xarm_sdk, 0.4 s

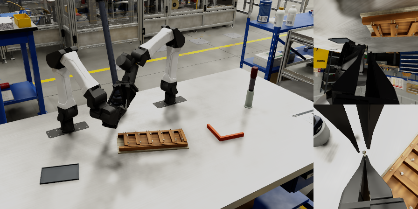R 212 -67 118, -26 77 -59, 87 45 19, 2. L 197 -46 133, 51 -54 -67, 76 65 5, 14. Camera 1417 -640 873, -75 47 -48, 52 85 2
right.set_servo_cartesian([212.2, -67.3, 118.1, 162.1, -52.0, 131.4])
right.set_gripper_position(19)
left.set_servo_cartesian([196.9, -46.4, 133.4, 175.4, 47.5, 127.4])
left.set_gripper_position(159)

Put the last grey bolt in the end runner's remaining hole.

right.set_servo_cartesian([212.3, -67.3, 118.1, 162.0, -52.0, 131.4])
right.set_gripper_position(0)
left.set_servo_cartesian([199.5, -48.5, 128.9, 175.7, 47.7, 127.6])
left.set_gripper_position(90)
